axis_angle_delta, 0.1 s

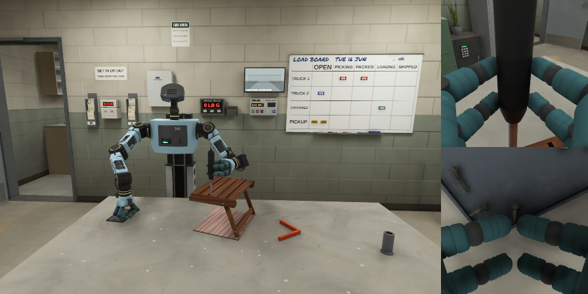R 579 -142 8, 0 0 -100, -81 59 0, 3, tips 19 -10 109, 19 9 109, -19 10 109, -19 -10 109. L 684 317 312, 78 -62 -1, -62 -78 0, 21, tips 19 19 130, 19 -18 130, -19 -18 130, -19 19 130. Base. Camera 1825 425 625, -98 -6 -18, -6 100 0

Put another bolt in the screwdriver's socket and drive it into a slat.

right position: 0.0 0.0 0.0; gripper: 0.3; thumb: 0.0 0.0 0.0; index: 0.0 0.0 0.0; middle: 0.0 0.0 0.0; ring: 0.0 0.0 0.0
left position: 0.0 0.0 -0.4; rotation: 0.17 0.98 -0.05 0.2; gripper: 0.6; thumb: 0.0 -2.2 -0.9; index: -0.1 3.6 -2.2; middle: -0.1 3.6 -2.2; ring: -0.1 -3.5 -2.0
base: 0.0 0.0 0.0
